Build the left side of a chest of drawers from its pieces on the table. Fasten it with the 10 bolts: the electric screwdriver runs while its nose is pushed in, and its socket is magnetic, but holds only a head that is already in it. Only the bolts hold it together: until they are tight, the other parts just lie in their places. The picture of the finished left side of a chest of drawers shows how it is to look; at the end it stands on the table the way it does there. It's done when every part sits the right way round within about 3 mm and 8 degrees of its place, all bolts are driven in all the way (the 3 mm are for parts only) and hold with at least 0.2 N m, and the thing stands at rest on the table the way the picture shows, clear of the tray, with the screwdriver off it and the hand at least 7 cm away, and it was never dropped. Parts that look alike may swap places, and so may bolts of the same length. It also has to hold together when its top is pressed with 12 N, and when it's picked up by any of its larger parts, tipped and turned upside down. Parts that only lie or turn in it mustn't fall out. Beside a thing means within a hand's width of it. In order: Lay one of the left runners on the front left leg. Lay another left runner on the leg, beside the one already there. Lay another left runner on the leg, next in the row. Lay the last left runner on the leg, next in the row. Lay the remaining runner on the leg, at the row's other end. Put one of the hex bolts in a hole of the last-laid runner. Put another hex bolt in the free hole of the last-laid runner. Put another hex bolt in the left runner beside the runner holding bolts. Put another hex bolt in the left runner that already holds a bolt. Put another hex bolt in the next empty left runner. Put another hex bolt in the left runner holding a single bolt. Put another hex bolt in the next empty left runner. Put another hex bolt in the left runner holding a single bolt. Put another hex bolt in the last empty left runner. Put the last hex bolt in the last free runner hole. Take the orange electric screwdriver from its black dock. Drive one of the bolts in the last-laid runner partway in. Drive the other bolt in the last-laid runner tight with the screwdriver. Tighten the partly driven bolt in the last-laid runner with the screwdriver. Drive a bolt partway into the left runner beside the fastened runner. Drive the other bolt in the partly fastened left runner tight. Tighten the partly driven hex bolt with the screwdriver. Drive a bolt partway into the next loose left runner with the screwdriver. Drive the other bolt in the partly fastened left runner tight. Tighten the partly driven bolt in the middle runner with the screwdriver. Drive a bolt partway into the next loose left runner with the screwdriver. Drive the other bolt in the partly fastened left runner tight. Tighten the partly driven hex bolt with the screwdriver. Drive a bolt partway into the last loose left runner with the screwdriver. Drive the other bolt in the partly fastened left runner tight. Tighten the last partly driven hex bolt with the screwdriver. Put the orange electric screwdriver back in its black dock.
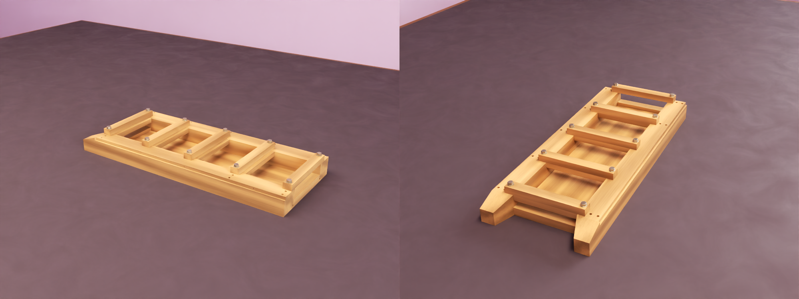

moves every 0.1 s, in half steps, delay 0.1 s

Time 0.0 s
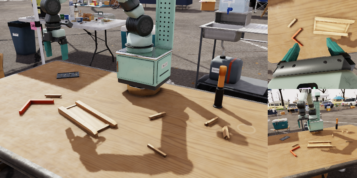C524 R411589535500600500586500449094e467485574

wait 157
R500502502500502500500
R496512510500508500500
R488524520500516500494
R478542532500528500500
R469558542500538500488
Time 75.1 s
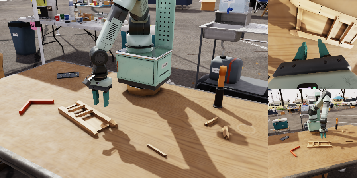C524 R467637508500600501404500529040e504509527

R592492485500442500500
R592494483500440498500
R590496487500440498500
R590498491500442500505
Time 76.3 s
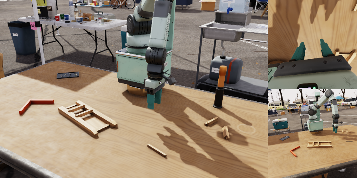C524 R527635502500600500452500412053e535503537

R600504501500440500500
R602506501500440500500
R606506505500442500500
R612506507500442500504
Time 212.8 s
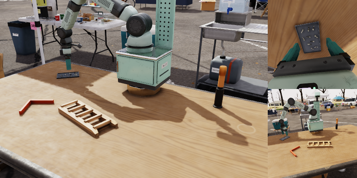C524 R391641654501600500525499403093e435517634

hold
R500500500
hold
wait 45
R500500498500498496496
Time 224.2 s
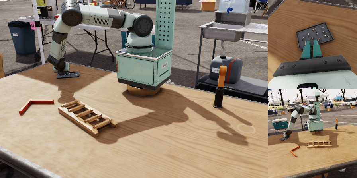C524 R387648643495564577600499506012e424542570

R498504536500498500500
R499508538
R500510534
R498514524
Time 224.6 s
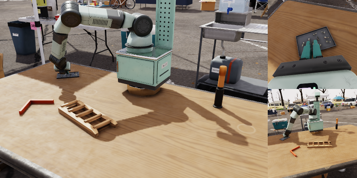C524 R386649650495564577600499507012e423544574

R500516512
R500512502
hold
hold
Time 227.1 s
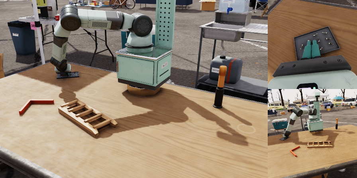C524 R386653654495564577600500507006e421549575

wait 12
R502494498
R502476496
R504460482494500500500
R511452456486498498500
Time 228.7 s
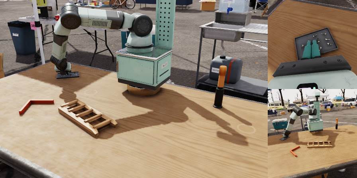C524 R386650653495564577600500507006e422547575

R517454430480498498500
R521464414474498498500
R525472406470496498500
R527476404468496496500
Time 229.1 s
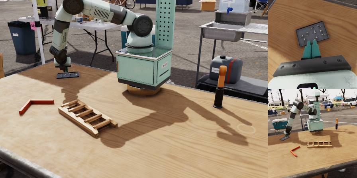C524 R390641637494576565600500509006e427529575

R527478402468496496500
R527478400468496496500
R531482400466496496500
R535486402464496494500
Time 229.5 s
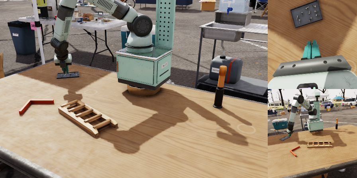C524 R396636616494589545599500513006e434513580

R539492403464496494500
R539498403462496493500
R539500401460496493500
R539500401460496493500
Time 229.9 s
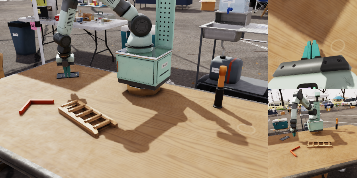C524 R405635595497598520599500516006e439503589

R539500401458496491500
R539500403458496491500
R541502405458494491500
R541504403456494489500
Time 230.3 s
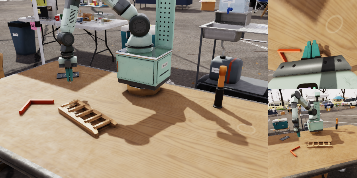C524 R413634573502600490598500520006e439502601

R539504405456496489500
R541506407458496489500
R535514418462496491500
R527526432468498494500
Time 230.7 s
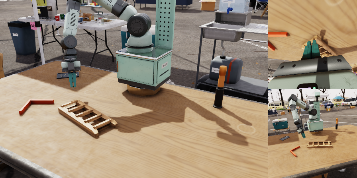C524 R422636553511592462597499524006e433511615

R519532454478498496500
R510532478
R504524494
R502512500
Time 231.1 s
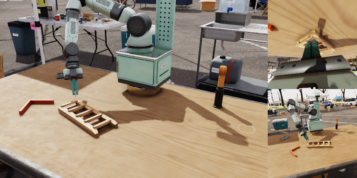C524 R426642545513586450597500526006e427524620

hold
hold
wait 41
R500504502
R500510502
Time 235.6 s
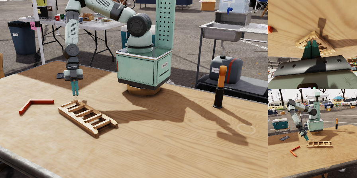C524 R426643545513586450597500525006e426525620

R500512502
R500510502
R500508502
R500504500
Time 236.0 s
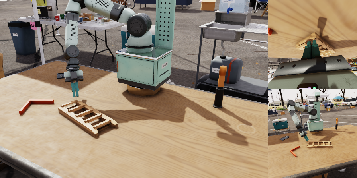C524 R426645546513586450597500525006e425527620

hold
hold
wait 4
R500502500
R500504500
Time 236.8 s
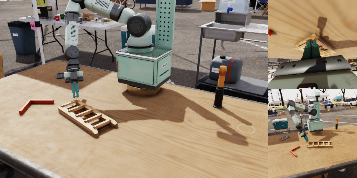C524 R426646546513586450597500525006e425527620

R500506500
R500506500
R500506500
R500506500
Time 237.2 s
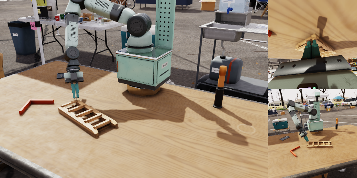C524 R426647546513586450597500526006e425528620

R500500500
hold
hold
hold
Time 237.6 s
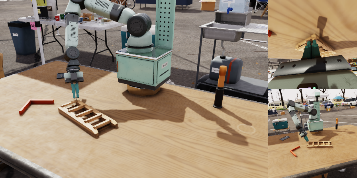C524 R426647546513586450597500526006e425528620

hold
hold
hold
R500502500
hold
R500504500
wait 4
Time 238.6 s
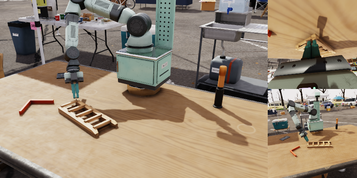C524 R426647546513586450597500526006e425529620

hold
hold
hold
hold
R500502498
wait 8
R500502500
hold
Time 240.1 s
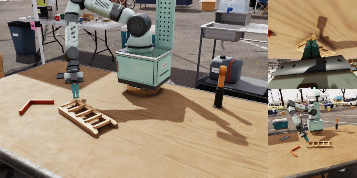C524 R426647545513586450597500525006e424528619

R500502500
R500502500
R500502500
hold
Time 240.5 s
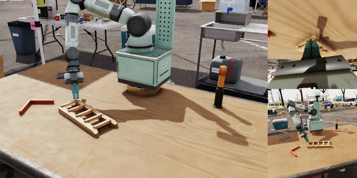C524 R426647545513586450597500525006e424529619

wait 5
R500502500
hold
R500502500
R500502500
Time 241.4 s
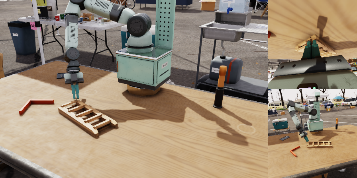C524 R426648545513586450597500526006e424529619

R500502500
R500502500
hold
hold
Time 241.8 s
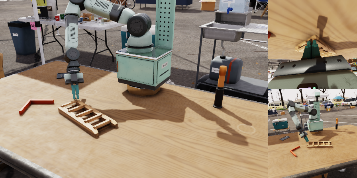C524 R426648545513586450597500525006e424530619

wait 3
R500500500500500500514
R500500500500500500507
hold
hold
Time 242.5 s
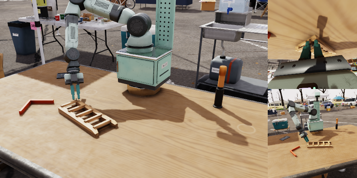C524 R426648545513586450597500525020e424530619

hold
hold
hold
hold
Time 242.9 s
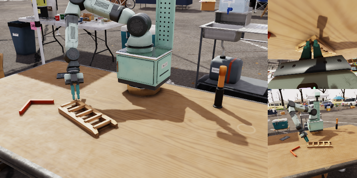C524 R426648545513586450597500525013e424530619

hold
hold
hold
hold
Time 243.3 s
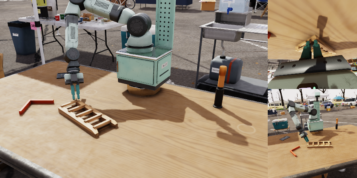C524 R426648545513586450597500525013e424530619

hold
hold
hold
hold
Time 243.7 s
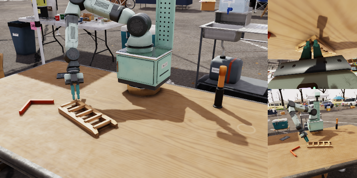C524 R426648545513586450597500525013e424530619

hold
hold
hold
hold
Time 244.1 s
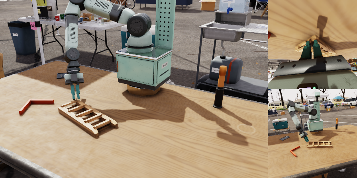C524 R426648545513586450597500525013e424530619

hold
hold
hold
hold
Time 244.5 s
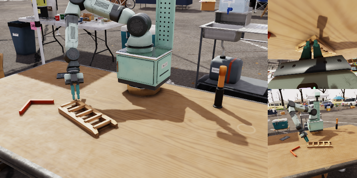C524 R426648545513586450597500525013e424530619

hold
hold
hold
hold
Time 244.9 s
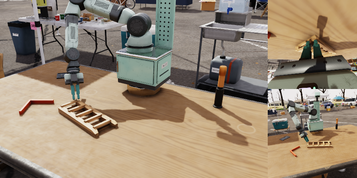C524 R426648545513586450597500525013e424530619

hold
hold
hold
hold
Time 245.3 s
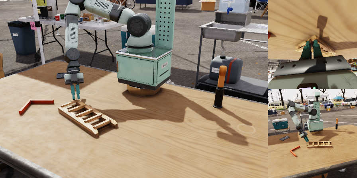C524 R426648545513586450597500525013e424530619

hold
hold
hold
hold
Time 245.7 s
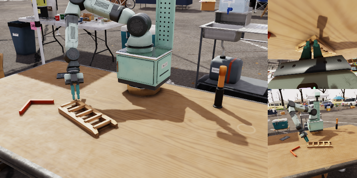C524 R426648545513586450597500525013e424530619

hold
hold
hold
hold
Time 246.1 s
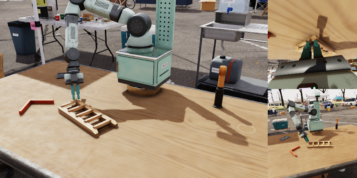C524 R426648545513586450597500525013e424530619

hold
hold
hold
hold
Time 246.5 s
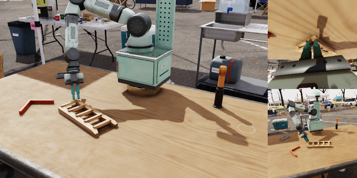C524 R426648545513586450597500525013e424530619

hold
hold
hold
hold
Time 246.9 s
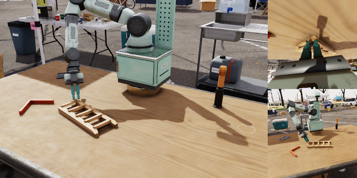C524 R426648545513586450597500525013e424530619

hold
hold
R500498500
R500484500
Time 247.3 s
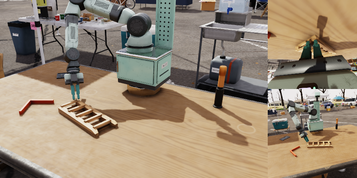C524 R426648545513586450597500526013e424530619

R498466502e514476514
R490456522510500502500
R479454548522502504500
R469466574532504506500
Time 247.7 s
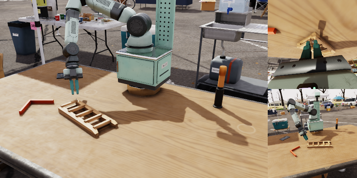C524 R424641549512588455597500525013e427523620

R459482593540504509500
R457490603544506511500
R459490605546506511500
R461492607546506511500
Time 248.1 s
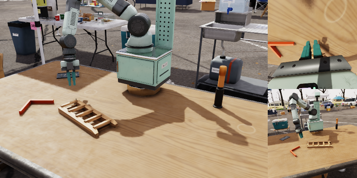C524 R416637569505598482598499521013e435507610

R461494609546506509503
R465494606544504509500
R467494606546504509500
R469498604544506507496e497516434
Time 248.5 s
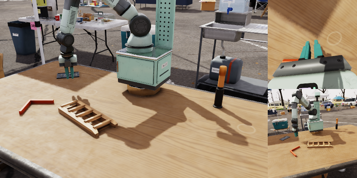C524 R408635592498599514598500517016e439502595

R467502604544506507500
R469508604542504507500
R471510600540504507500
R473516598540504505500
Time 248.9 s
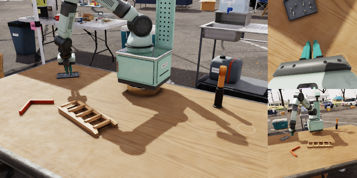C524 R401636614495590544599499513012e437507582

R473520600540504505500
R475520596536502504500
R475522596534502504500e468586474
R477526582530502502500
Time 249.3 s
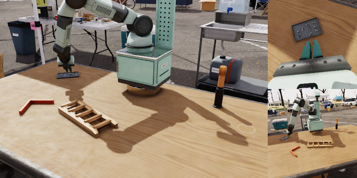C524 R396639635494575566599499510012e431522572

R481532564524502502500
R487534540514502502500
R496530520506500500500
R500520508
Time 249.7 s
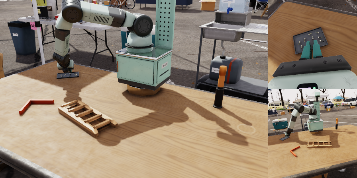C524 R392646647494564576600499508012e426538570

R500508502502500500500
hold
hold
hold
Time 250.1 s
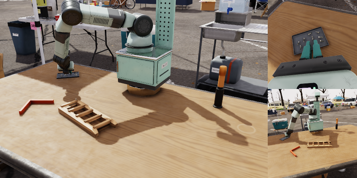C524 R392647648494563577600499508012e425541570

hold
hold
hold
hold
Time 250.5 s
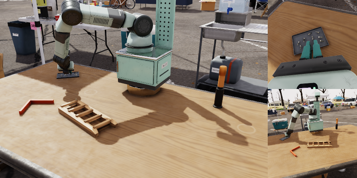C524 R392647648494563577600499508012e425541570

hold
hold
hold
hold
